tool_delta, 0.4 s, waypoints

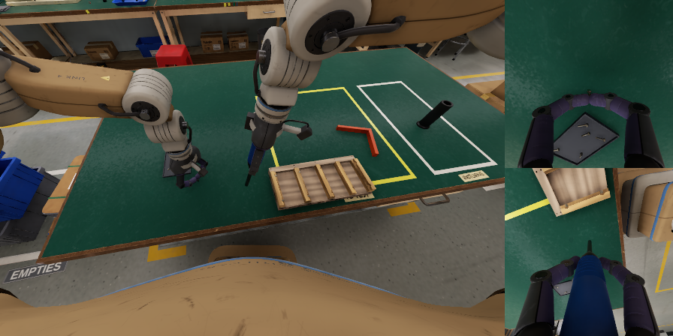R 5 344 240, -19 98 -3, -17 -6 -98, 24, tips 0 -20 146, 0 21 147. L -184 492 270, 0 100 0, -60 0 -80, 0, tips 0 8 129, 0 -6 130. Base. Head 0 57. Camera 509, 0 84 54, 100 0 0

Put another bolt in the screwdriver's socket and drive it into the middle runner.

R500500499500500500485t500527486i500461478 L556494500508514451500t500497499i500505498
